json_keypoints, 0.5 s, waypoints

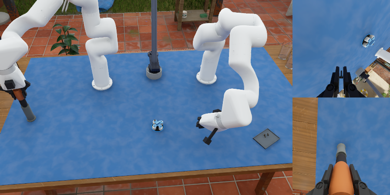R 315 -702 190, 0 0 -100, -17 98 0, 38. L 501 177 93, -51 -38 -77, -20 -82 54, 8. Camera 1238 -154 1045, -70 6 -71, 8 100 0
{"right": {"points": [315.2, -702.0, 309.7, 320.1, -730.5, 189.7, 310.2, -673.7, 189.6]}, "left": {"points": [561.4, 223.5, 185.5, 497.9, 165.7, 100.5, 503.7, 188.9, 85.1]}}

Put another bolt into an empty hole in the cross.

{"right": {"points": [315.2, -701.4, 309.6, 319.5, -725.6, 189.7, 311.0, -678.4, 189.5]}, "left": {"points": [543.0, 112.8, 183.1, 481.8, 59.4, 94.1, 475.7, 77.9, 89.5]}}
